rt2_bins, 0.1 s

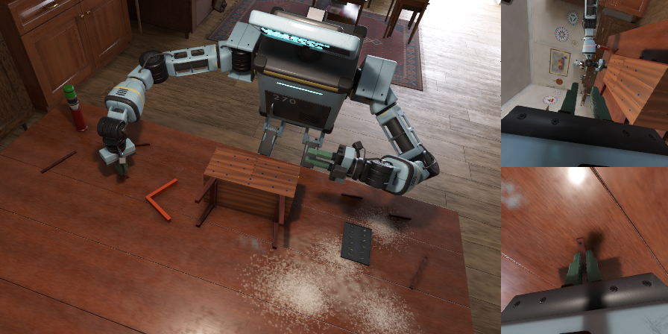R 536 -543 12, -1 0 -100, 85 -52 -1, 9. L 466 104 279, 0 -100 -1, 0 1 -100, 24. Base. Camera 1270 92 1019, -67 -14 -73, -30 95 9

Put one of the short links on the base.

0 128 128 130 128 128 128 255 128 128 128 128 128 128 199 128 128 128
